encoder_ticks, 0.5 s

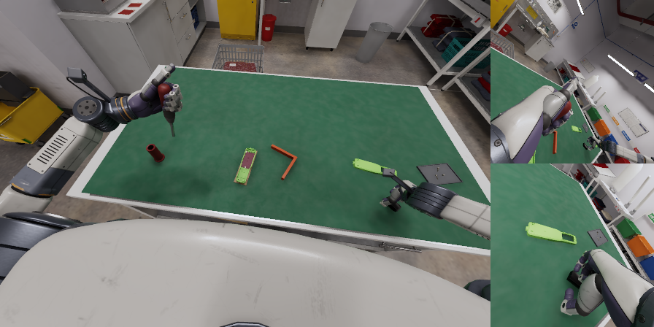R joints 55 89 -96 117 25 -56 104, 392 -488 58, -2 2 -100, 73 -69 -3, 23, tips 17 21 106, 16 73 108, 7 44 74, -10 40 66, -21 39 59. L joints -6 60 7 116 140 -44 18, 446 224 369, -16 -99 0, -99 16 -1, 0, tips 65 -96 79, 21 -37 78, 5 -32 71, -11 -28 63, -28 -41 74. Torso joints 722. Base. Head 9 60. Camera 116 10 657, 49 7 -87, 15 -99 0
2675,3064,958,3383,2328,1415,3232,23,17,21,106,16,73,108,7,44,74,-10,40,66,-21,39,59,1979,2730,2126,3367,3639,1546,2248,0,65,-96,79,21,-37,78,5,-32,71,-11,-28,63,-28,-41,74,722,0,0,2048,2146,2730

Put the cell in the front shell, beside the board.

2643,3070,947,3294,2296,1484,3280,23,17,21,106,17,73,107,7,44,74,-10,40,66,-21,39,60,1978,2733,2128,3369,3638,1547,2249,0,64,-96,80,21,-38,74,5,-33,66,-11,-28,61,-28,-42,72,722,0,0,2048,2145,2730
